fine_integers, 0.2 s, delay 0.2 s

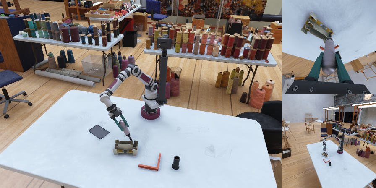R 364 265 208, -31 52 -80, -95 -14 28, 36. Camera 774 1251 1174, -40 -73 -55, -88 48 0
36435,26517,20836,-20555,19409,9185,3606

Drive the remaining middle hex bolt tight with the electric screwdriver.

32778,28785,25461,-21198,18991,5500,11
